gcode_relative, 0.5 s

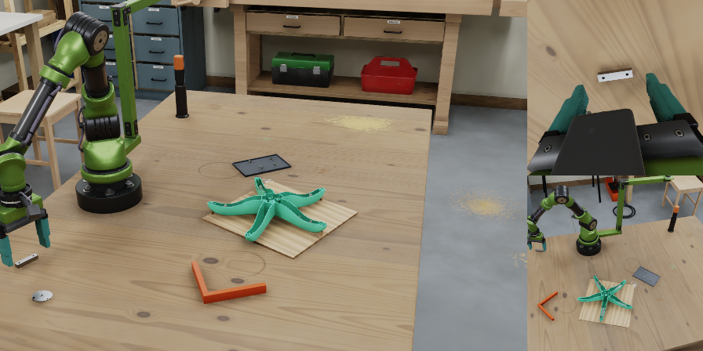R -33 -332 37, 0 0 -100, 39 92 0, 84. Camera 788 -1380 809, -23 87 -44, 97 25 -1

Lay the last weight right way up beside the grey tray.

G91 G1 X0.3 Y0.4 Z-8.3 A0.0 B0.0 C-0.8 S63.3
